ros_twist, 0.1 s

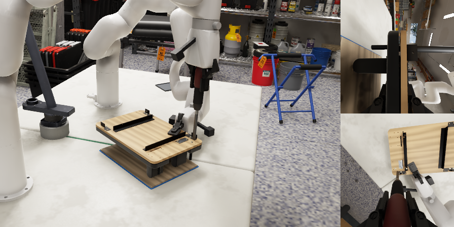R 515 -31 282, 1 -9 -100, -79 61 -6, 34. L 448 -18 82, -13 -99 -2, -1 -1 100, 24. Camera 670 -1010 610, -22 89 -40, 96 26 5

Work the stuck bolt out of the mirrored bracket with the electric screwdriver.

right_twist: {linear: {x: -0.001, y: 0.000, z: 0.008}, angular: {x: 0.01, y: -0.01, z: 0.44}}
right_gripper: {position: 0.001}
left_twist: {linear: {x: 0.000, y: 0.000, z: 0.000}, angular: {x: 0.00, y: 0.00, z: 0.00}}
left_gripper: {position: 0.000}
